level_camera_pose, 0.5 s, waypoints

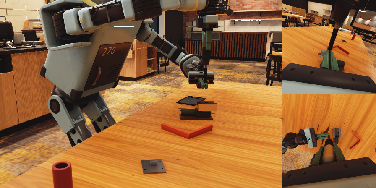R 268 83 1154, 1 100 -1, 9 -1 -100, 32. L 269 250 1163, -4 17 -99, -100 0 4, 3. Base. Camera 369, 0 24 97, 100 1 0
R567521539501600499509499400032 L567562541496517401400500504003 B500500500

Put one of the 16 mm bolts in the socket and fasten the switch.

R567520538501600500559499419000 L567562541496516401400500504000
